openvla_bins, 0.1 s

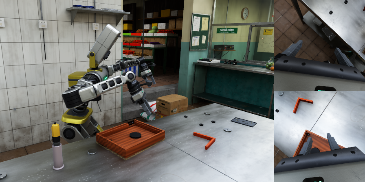R 64 106 1133, 52 84 15, -14 25 -96, 50. L 120 -54 1743, 44 90 2, -40 22 -89, 110. Base. Camera 587, 2 -97 -25

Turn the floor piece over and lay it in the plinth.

124 137 113 127 143 131 115 128 128 128 128 128 128 255 128 128 128
